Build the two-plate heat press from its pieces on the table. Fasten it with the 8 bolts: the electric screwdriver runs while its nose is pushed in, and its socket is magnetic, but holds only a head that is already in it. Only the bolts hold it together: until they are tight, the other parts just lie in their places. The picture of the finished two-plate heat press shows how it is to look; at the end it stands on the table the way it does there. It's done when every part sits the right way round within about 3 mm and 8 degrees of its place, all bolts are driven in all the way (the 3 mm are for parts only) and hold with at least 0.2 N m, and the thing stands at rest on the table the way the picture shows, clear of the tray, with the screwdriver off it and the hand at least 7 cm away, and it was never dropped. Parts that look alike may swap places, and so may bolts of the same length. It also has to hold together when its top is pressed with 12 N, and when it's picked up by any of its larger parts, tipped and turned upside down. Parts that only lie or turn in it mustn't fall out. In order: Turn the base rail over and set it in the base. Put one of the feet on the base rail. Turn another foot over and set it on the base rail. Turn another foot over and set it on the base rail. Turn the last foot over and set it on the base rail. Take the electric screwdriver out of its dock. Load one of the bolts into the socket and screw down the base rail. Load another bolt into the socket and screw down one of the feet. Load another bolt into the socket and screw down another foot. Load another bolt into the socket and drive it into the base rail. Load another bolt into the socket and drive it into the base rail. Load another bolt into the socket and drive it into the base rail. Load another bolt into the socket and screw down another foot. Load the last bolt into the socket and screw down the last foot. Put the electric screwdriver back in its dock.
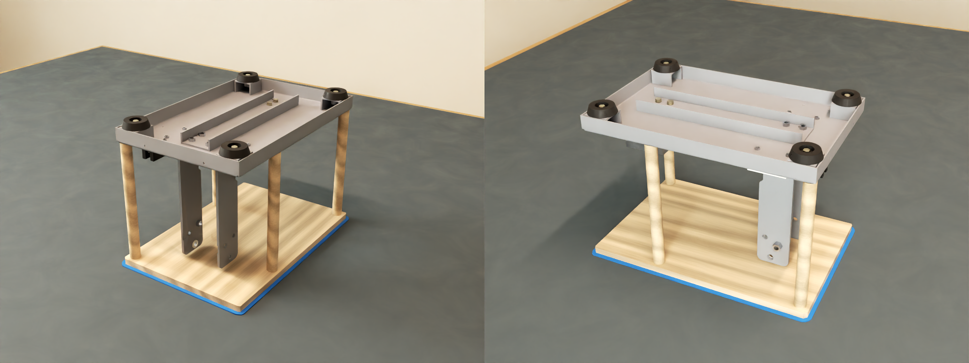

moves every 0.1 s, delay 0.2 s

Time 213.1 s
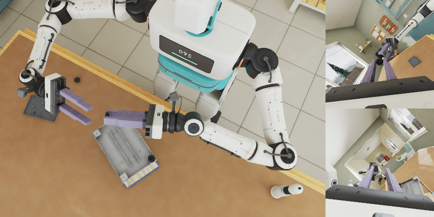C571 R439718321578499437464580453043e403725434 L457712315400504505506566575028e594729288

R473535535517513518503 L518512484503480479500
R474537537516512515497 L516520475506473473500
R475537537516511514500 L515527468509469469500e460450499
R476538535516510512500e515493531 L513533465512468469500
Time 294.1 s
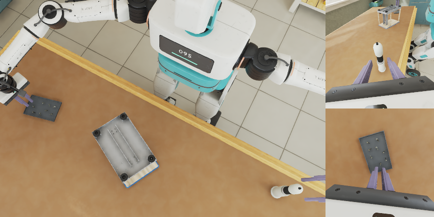C571 R352803363500600500438500422014e402717414 L627770265421562500500500600056e657717337

hold
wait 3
R500500500500500500503
hold
hold
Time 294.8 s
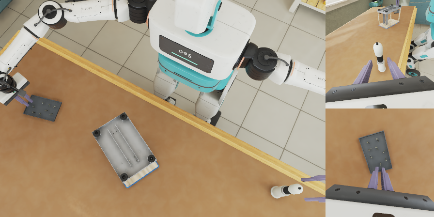C571 R352803363500600500438500422011e402717414 L627770265421562500500500600056e657717337

R500500500500500500497
hold
hold
hold
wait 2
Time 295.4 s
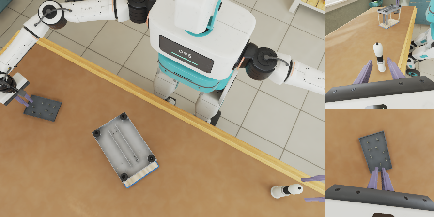C571 R352803363500600500438500422011e402717414 L627770265421562500500500600056e657717337

hold
hold
hold
R500500500500500500503
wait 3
R500500500500500500497
hold
hold
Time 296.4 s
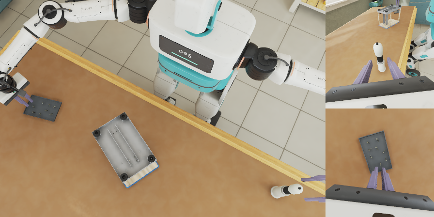C571 R352803363500600500438500422014e402717414 L627770265421562500500500600056e657717337

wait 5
R500500500500500500503
hold
hold
hold
R500500500500500500497
hold
